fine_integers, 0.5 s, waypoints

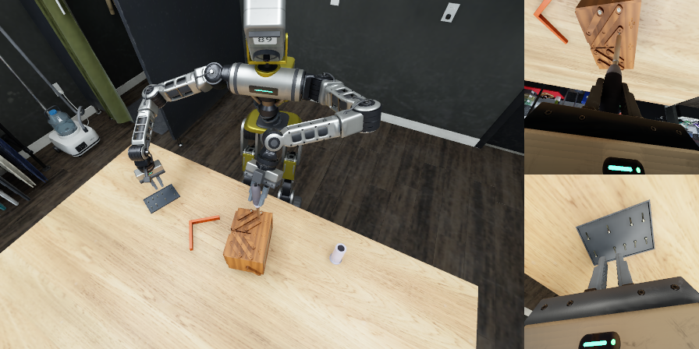R 428 -430 69, 3 5 -100, 74 -67 -1, 17. L 539 82 296, 52 -15 -84, 28 96 0, 29. Base. Camera 969 240 1000, -60 -18 -78, -25 97 -3
42848,-43008,6905,-28350,-12650,-747,1680,53886,8236,29618,3613,25480,-1038,2906,0,0,0

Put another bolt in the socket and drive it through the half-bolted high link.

42597,-44229,3603,-28663,-12734,-74,1680,53857,8215,29720,3625,25470,-1040,1951,0,-2,-2
